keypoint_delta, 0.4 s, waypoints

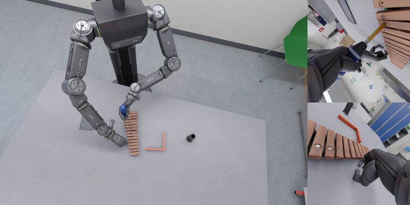R -152 1125 193, 12 99 -7, 85 -14 -50, 3, tips 15 28 90, 15 51 92, 6 37 62, -8 34 55, -18 33 50. L -124 985 314, 22 14 -97, 96 -22 18, 0, tips 14 -48 101, 18 -59 104, 4 -33 103, -10 -49 102, -23 -48 90. Base. Camera 1137, 5 92 40, 100 -5 0

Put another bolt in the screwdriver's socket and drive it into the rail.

R500500500t500500500i500500500m500500500r500500500l500500500 L500504500500498500500498500t499488494i500503500m500505497l500500500 B500500500
